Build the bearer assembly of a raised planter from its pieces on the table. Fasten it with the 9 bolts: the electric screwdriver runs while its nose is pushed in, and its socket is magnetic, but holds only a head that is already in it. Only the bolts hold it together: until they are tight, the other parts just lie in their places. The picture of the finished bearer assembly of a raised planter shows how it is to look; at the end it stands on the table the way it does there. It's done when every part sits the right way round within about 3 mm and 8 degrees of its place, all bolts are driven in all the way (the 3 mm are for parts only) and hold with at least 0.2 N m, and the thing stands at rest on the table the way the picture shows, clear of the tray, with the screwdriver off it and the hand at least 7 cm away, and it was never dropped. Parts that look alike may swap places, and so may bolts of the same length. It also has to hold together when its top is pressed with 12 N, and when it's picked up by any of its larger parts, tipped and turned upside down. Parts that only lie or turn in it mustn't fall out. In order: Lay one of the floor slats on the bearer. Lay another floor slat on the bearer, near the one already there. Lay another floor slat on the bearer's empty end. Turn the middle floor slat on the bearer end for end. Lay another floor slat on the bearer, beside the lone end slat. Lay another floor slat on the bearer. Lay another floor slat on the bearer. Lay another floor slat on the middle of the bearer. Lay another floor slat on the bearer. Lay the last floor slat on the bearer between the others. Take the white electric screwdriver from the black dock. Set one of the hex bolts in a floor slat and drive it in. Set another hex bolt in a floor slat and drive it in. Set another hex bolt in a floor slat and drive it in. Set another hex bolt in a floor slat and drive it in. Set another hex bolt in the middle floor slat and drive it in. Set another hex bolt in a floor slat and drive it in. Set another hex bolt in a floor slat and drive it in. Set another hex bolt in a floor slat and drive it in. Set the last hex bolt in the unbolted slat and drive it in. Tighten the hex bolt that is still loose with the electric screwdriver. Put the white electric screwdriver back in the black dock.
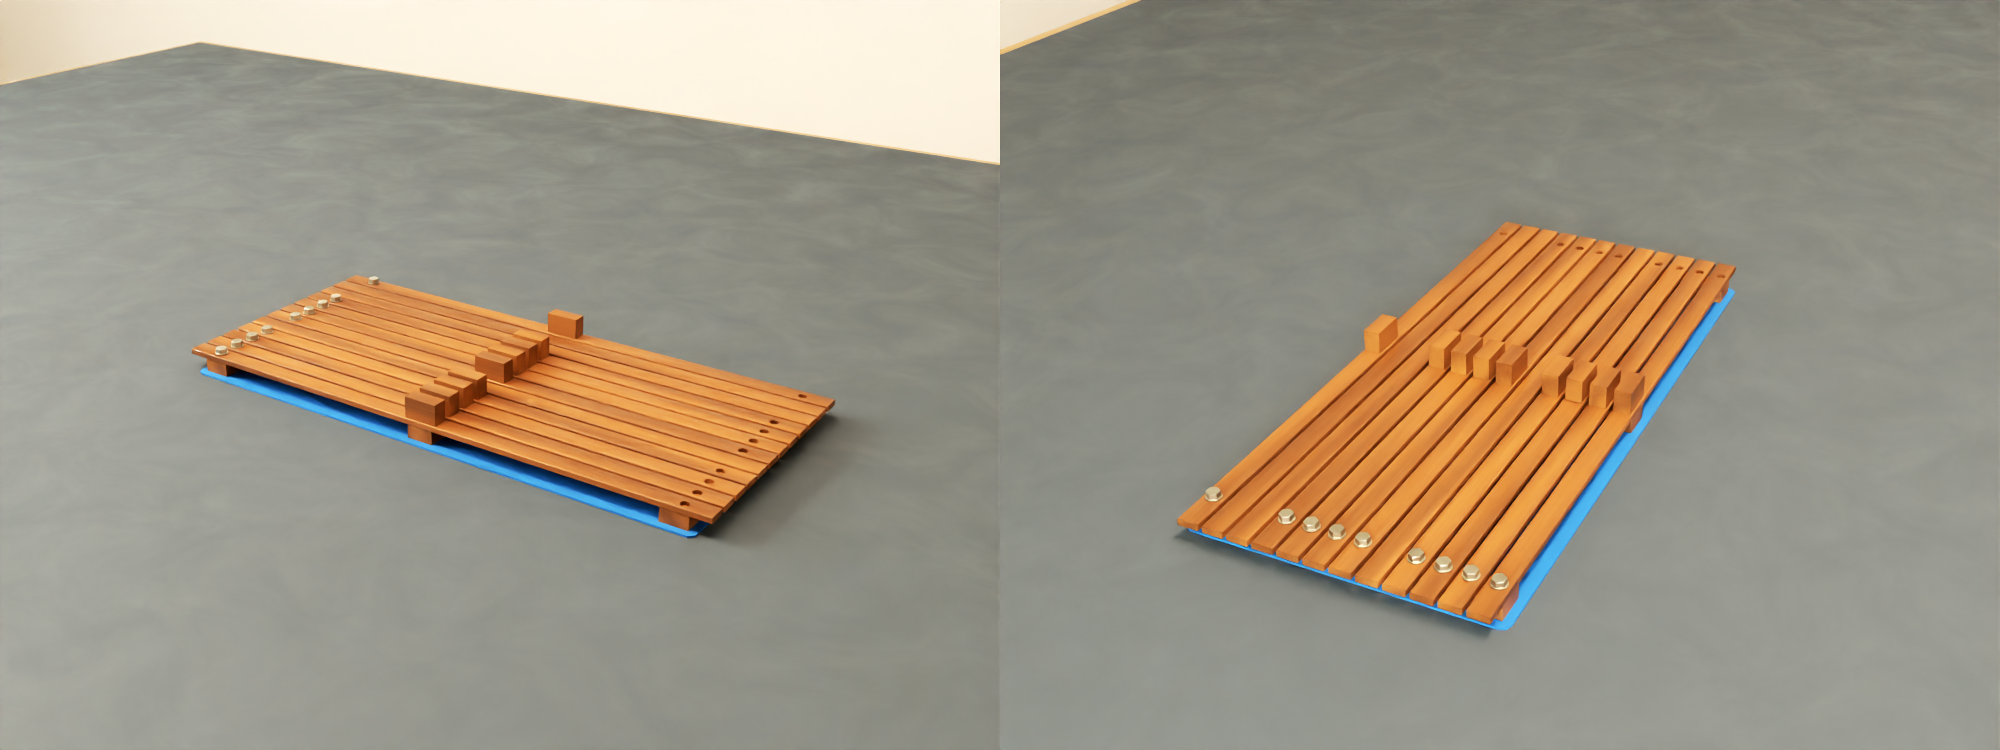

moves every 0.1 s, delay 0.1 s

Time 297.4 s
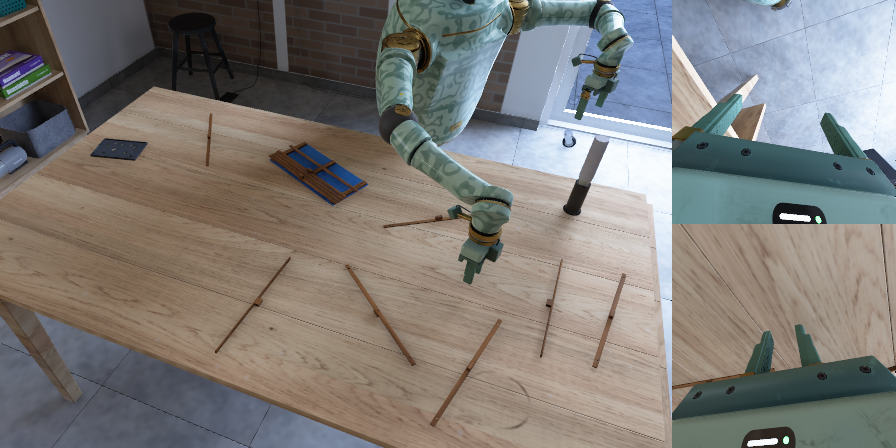C542 R583725452500600500561500579032e538657507 L698704605499600500577500564110e715655674

B517510504
B515509504
B513507503
B510506502
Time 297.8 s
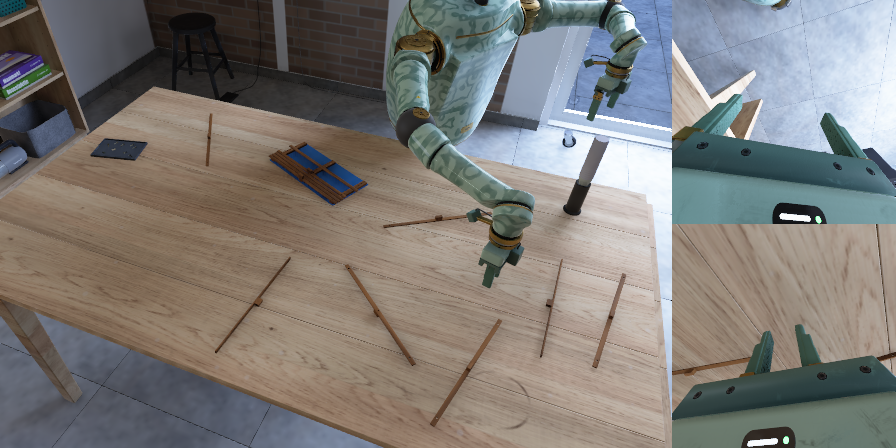C542 R592725449500600500560501580032e547657504 L706704603499600500576500565110e722655673

B508505502
B505503501
B502501501
B502501501
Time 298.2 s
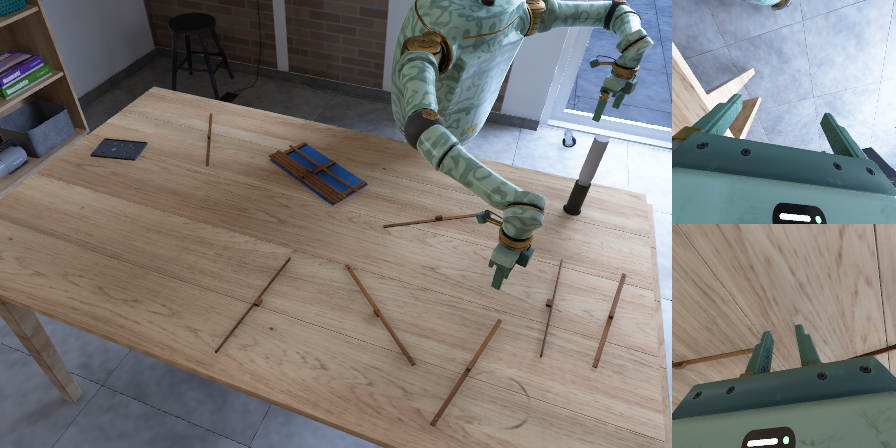C542 R596725448500600500560500580032e550657503 L709704603499600500576500565110e725655673

B503501501
B505502501
R500500500 B508504501
B510505502
